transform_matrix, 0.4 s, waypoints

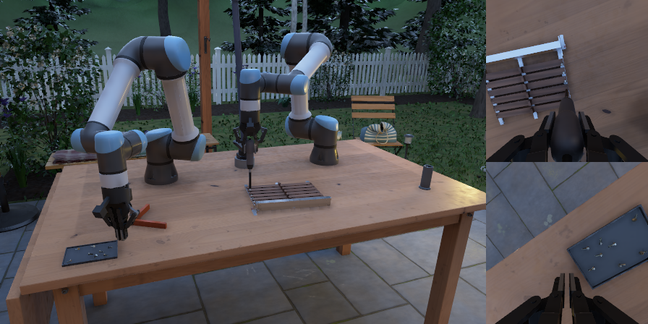R 622 -600 66, 7 2 -100, -55 -83 -5, 6. L 349 -99 204, 2 1 -100, -33 -94 -1, 34. Camera 1639 -570 612, -90 31 -32, 32 95 1
right matrix: 0.830 -0.553 0.065 0.622 -0.556 -0.831 0.020 -0.600 0.043 -0.053 -0.998 0.066; gripper: 0.006
left matrix: 0.943 -0.334 0.017 0.349 -0.334 -0.943 0.006 -0.099 0.014 -0.011 -1.000 0.204; gripper: 0.034

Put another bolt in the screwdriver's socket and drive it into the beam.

right matrix: 0.780 -0.548 0.302 0.635 -0.534 -0.835 -0.136 -0.677 0.326 -0.055 -0.944 0.058; gripper: 0.008
left matrix: 0.943 -0.333 0.018 0.349 -0.333 -0.943 0.006 -0.099 0.015 -0.012 -1.000 0.205; gripper: 0.024
